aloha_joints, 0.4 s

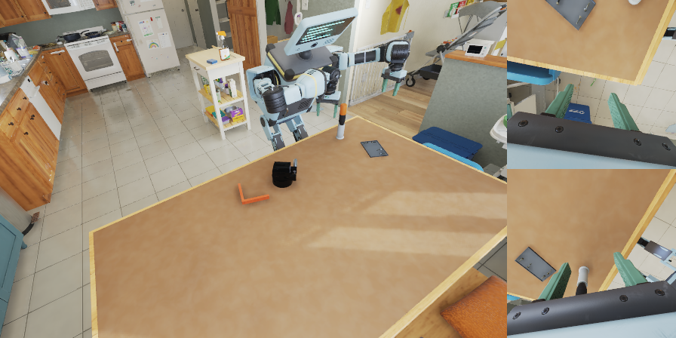R joints 127 25 -82 117 102 -97 147, 390 -60 984, 0 0 -100, -80 -60 0, 75. L joints 125 67 -77 114 100 -106 138, 443 343 1007, 0 0 -100, -100 1 0, 60. Torso joints 375. Base. Camera 1273 -916 1617, -71 32 -63, 48 87 -11
[2.180, 1.162, -1.345, 1.988, 1.742, -1.843, 2.413, 0.55, 2.219, 0.435, -1.440, 2.048, 1.775, -1.686, 2.563, 0.68, 0.375, 0.000, 0.000, 0.000]

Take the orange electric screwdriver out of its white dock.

[2.180, 1.163, -1.345, 1.987, 1.742, -1.842, 2.413, 0.55, 2.262, 0.153, -1.424, 1.876, 1.798, -1.681, 2.739, 0.68, 0.375, 0.000, 0.000, 0.000]
